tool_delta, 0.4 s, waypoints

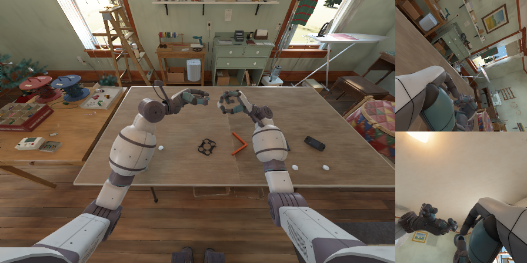R 112 423 537, -98 18 -3, -18 -94 29, 5, tips 24 38 134, 27 72 135, 9 56 79. L 51 350 490, 100 3 -3, -2 -31 -95, 26, tips 24 -26 133, 25 -90 135, 9 -54 93. Base. Head 0 50. Camera 1493, 0 77 64, 100 0 0

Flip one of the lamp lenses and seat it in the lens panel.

R495416545550494489495t500506497i501494497m500500500 L523577415485474522500t500500500i500500500m500500500 B500500500 E500501
